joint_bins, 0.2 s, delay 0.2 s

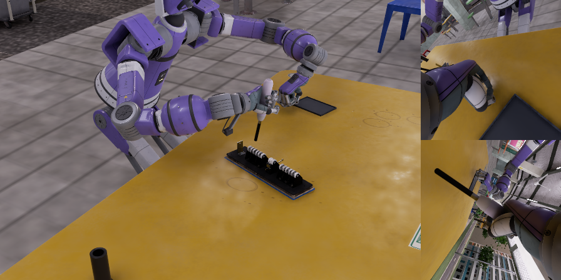R joints 80 52 -38 96 -52 44 41, 621 -132 190, 85 48 -21, -48 87 7, 0, tips 35 65 102, 20 40 65, 6 39 65, -10 37 59. L joints 104 50 -75 87 110 -89 -94, 486 208 14, 6 4 -100, 60 79 7, 0, tips 18 -41 105, 19 -54 107, 6 -45 63, -10 -43 56. Torso joints 297. Base. Camera 1275 -1522 905, -49 73 -48, 84 54 -3

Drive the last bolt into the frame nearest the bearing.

143 113 102 116 116 120 175 0 128 128 128 128 128 128 128 128 128 128 128 128 124 127 126 153 112 160 160 0 128 128 128 128 128 128 128 128 128 128 128 128 127 128 128 128
